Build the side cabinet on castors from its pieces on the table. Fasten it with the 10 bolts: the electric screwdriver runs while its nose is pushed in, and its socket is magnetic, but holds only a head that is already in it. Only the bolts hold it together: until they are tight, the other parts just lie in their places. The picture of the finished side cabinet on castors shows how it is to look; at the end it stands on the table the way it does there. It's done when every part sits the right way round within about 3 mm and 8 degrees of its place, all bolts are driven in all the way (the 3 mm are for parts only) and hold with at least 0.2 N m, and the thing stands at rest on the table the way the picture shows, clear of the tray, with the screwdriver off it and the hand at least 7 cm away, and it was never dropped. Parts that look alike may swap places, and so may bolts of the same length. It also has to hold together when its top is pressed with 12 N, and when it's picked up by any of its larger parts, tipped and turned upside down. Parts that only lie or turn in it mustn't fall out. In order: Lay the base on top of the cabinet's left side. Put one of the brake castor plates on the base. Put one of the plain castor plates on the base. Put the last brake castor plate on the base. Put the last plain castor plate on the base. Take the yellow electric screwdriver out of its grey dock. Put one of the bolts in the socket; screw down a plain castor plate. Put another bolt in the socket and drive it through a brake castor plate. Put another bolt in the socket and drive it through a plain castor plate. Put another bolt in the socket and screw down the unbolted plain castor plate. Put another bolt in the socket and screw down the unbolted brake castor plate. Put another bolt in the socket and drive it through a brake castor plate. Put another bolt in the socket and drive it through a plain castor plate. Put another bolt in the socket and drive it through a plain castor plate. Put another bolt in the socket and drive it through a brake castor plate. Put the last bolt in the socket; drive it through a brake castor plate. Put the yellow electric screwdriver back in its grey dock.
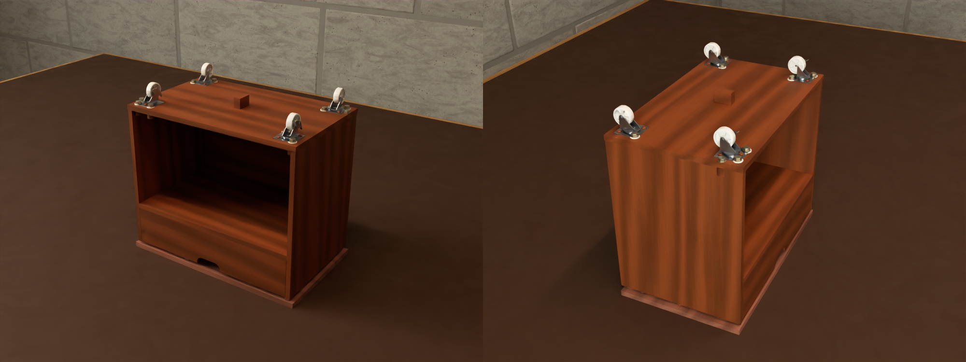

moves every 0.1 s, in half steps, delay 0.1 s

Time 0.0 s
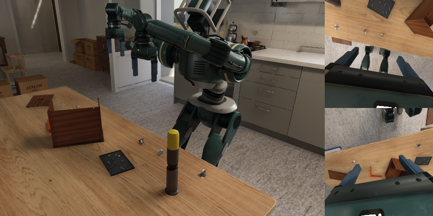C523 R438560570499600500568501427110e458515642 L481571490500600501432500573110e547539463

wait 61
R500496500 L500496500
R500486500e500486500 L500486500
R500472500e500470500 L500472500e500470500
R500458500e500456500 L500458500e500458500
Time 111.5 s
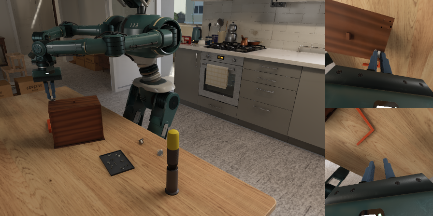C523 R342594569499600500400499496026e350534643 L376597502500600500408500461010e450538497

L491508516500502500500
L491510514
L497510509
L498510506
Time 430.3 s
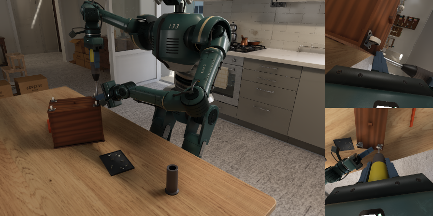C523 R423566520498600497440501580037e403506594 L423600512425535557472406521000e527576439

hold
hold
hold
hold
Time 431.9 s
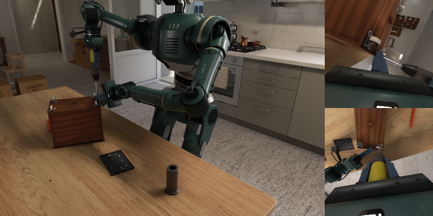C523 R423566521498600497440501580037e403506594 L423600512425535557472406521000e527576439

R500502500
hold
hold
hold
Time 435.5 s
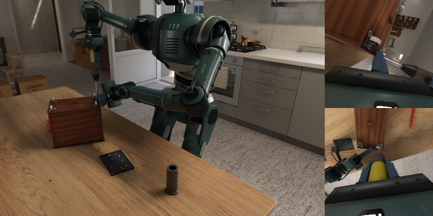C523 R423566521498600497440501580037e403506595 L423600512425535557472406521000e527577439

hold
hold
hold
hold
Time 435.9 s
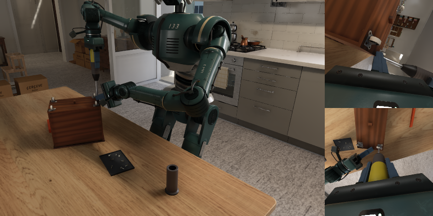C523 R423566521498600497440501580037e403506595 L423600512425535557472406521000e527577439

hold
hold
hold
hold
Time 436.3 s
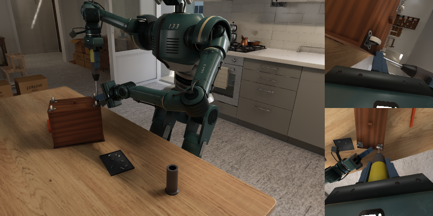C523 R423566521498600497440501580037e403506595 L423600512425535557472406521000e527577439

hold
hold
hold
hold
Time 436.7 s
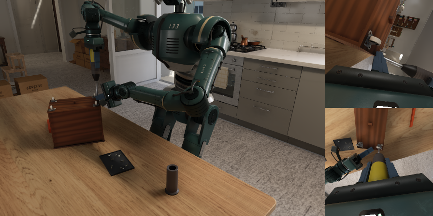C523 R423566521498600497440501580037e403506595 L423600512425535557472406521000e527577439

hold
hold
hold
hold
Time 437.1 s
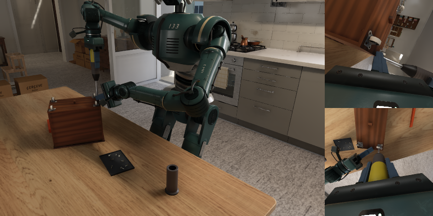C523 R423566521498600497440501580037e403506595 L423600512425535557472406521000e527577439

hold
hold
hold
hold
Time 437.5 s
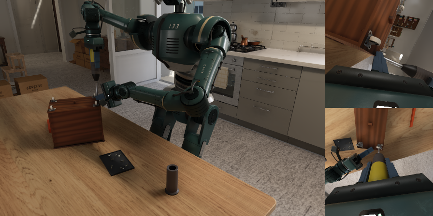C523 R423566521498600497440501580037e403506595 L423600512425535557472406521000e527576439

hold
hold
hold
hold
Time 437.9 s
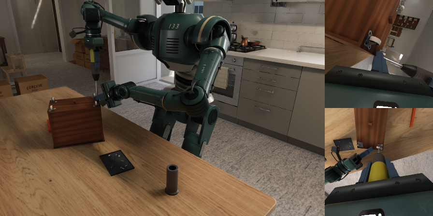C523 R423566521498600497440501580037e403506595 L423600512425535557472406521000e527576439

hold
hold
L502520501
L502524501
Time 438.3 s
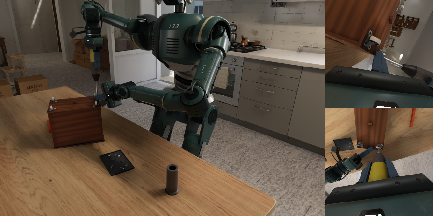C523 R423566521498600497440501580037e403506595 L423600512425535557472406521000e527576439

L501526503
L501530503
L501530503
L501532503
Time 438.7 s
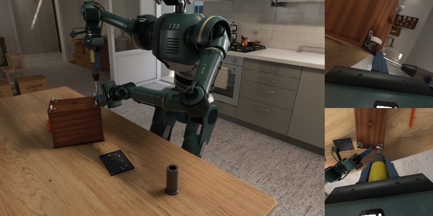C523 R423566521498600497440501580037e403506595 L423600513425534557473406520000e527577440

hold
L501532503
hold
L501532503
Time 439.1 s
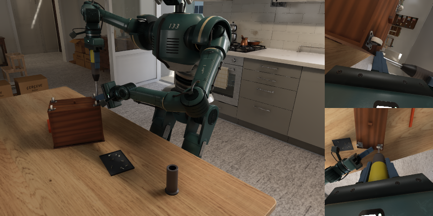C523 R423566521498600498440500580037e403506594 L423600513425533557474406520000e527577440

hold
hold
hold
hold
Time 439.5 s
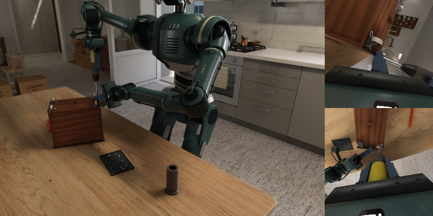C523 R423567521497600498440500580037e403506594 L423600513425533557474406520000e527577440

hold
hold
hold
hold
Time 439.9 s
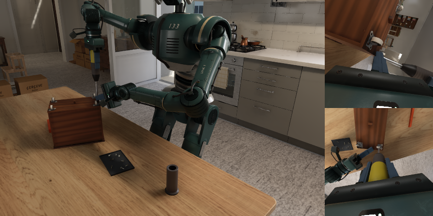C523 R423567521497600498440500580037e403506594 L423600514425533557474406520000e527578440

hold
Le506524515
hold
hold
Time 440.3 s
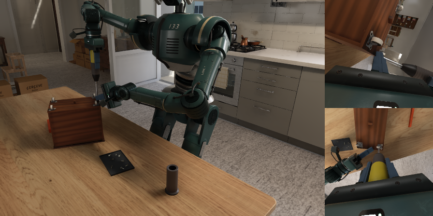C523 R423567521497600499440500580037e403506594 L423600514425533557474406520000e527579441

hold
hold
L502532501
hold
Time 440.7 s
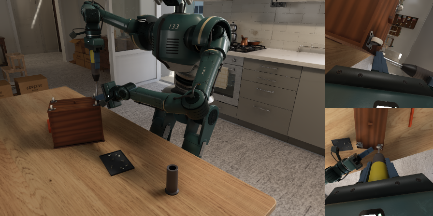C523 R423567521497600499440500580037e403506594 L423600514425533557474406520000e528580442

hold
hold
hold
hold
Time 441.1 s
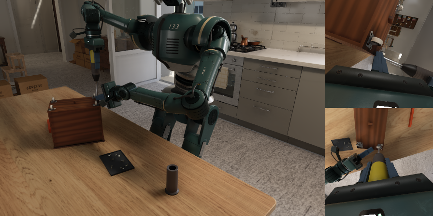C523 R423567521497600499440500580037e403506594 L423600514425533557474406520000e528580442

hold
hold
hold
hold
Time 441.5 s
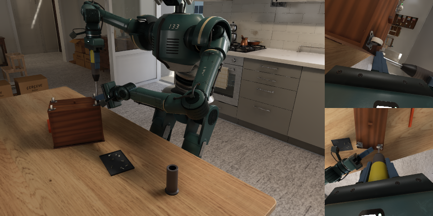C523 R423567521497600499440500580037e403506594 L423600514425533557474406520000e528580442

hold
hold
hold
hold
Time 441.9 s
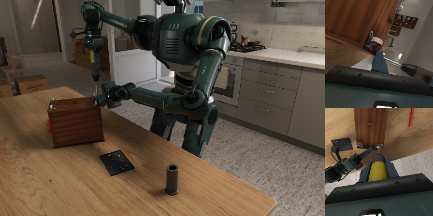C523 R423567521497600499440499580037e403506594 L423600514425533557474406520000e528580442

hold
hold
hold
hold
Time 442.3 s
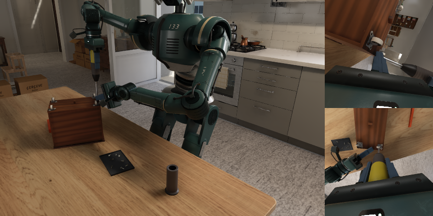C523 R423567521497600499440499580037e403506594 L423600514425533557474406520000e528580442

hold
hold
hold
hold
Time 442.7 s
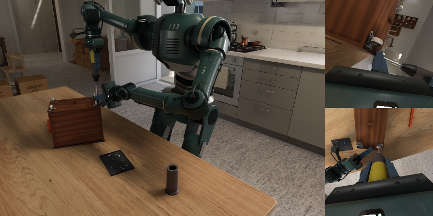C523 R423567521497600499440499580037e403506594 L423600514425533557474406520000e528580442

hold
hold
hold
hold
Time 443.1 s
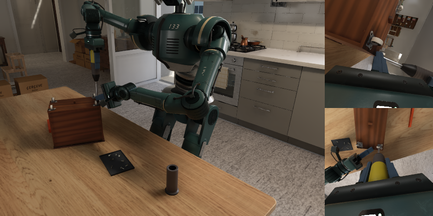C523 R423567521497600499440499580037e403506594 L423600514425533557474406520000e528580442

hold
hold
hold
hold
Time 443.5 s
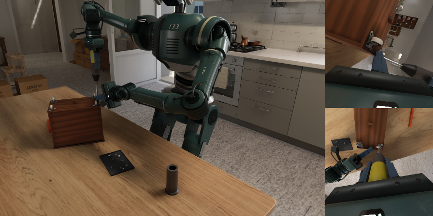C523 R423567521497600499440499580037e403506594 L423600514425533557474406520000e528580442

hold
hold
hold
hold
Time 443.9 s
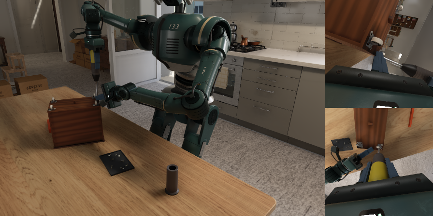C523 R423567521497600499440499580037e403506594 L423600514425533557474406520000e528580442

hold
hold
hold
hold
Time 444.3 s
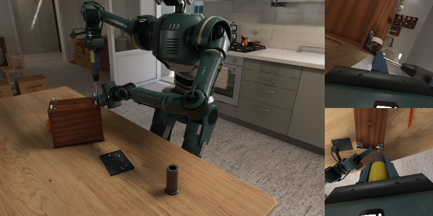C523 R423567521497600499440499580037e403506594 L423600514425533557474406520000e528580442

hold
R499496496
R501496498499500496500
R502496501497500497500
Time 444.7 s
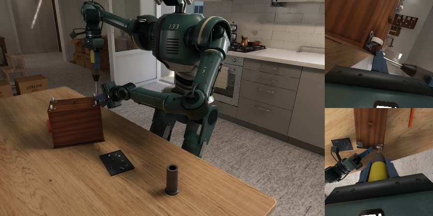C523 R423567522497600498440500580037e403506594 L423600514425533557474406520000e527580442

R504496501496500499500 L503532499
R505496504494500498500
R505496504494500498500
R505496504494498498500
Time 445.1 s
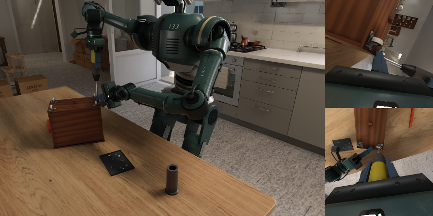C523 R423567523496600496440501580037e404507596 L423600514425533557474406520000e528580442

R506498502496498499500
R506498502496500499500
hold
hold
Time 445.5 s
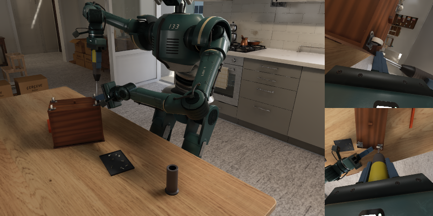C523 R424567524495600493440502580037e404507599 L423600514425533557474406520000e528580442

hold
hold
hold
hold
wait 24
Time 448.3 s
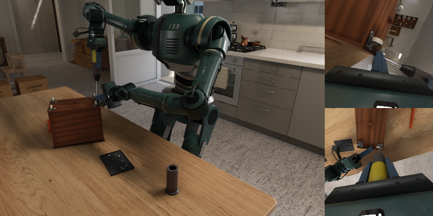C523 R424567524495600493440502580037e404507599 L423600514425533557474406520000e528580442

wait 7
R503496499
R500496500
R497496501
hold
